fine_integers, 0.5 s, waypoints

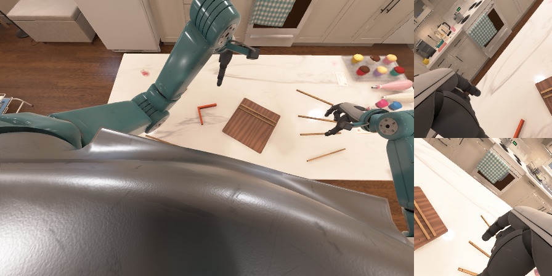R 429 -380 328, 0 0 -100, 100 -2 0, 48, tips 15 3 125, 15 88 124, 6 44 74. L 454 57 463, 0 0 -100, -100 0 0, 72, tips 15 12 123, 15 -105 124, 6 -44 74. Base. Head 15 69. Camera 71 14 808, 35 9 -93, 25 -97 0
42948,-38043,32816,-22430,-21976,29,4805,1538,302,12475,1533,8821,12427,609,4393,7442,45361,5713,46338,-22227,22188,-6,7174,1517,1231,12299,1513,-10529,12372,612,-4357,7443,0,0,0,2535,12000

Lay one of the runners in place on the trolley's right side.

44760,-44639,32867,-23120,-21301,103,2963,1599,1580,11145,1567,7664,10701,635,4357,7502,45369,5704,46333,-22227,22187,-1,7150,1516,1196,12310,1552,-10560,12422,629,-4335,7508,0,0,0,2535,12000
